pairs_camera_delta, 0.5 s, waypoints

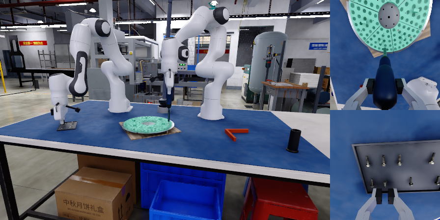R -627 68 1150, -1 97 25, 29 24 -93, 10. L 22 -106 1063, -1 97 24, -3 -24 97, 36. Camera 380, 1 -97 -24

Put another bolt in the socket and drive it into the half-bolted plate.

R: position x=+0 y=+8 z=+2 rotation rx=+0.0 ry=+0.0 rz=+0.0 | L: position x=+0 y=+2 z=+0 rotation rx=+0.1 ry=-0.8 rz=-0.2 grip=-10
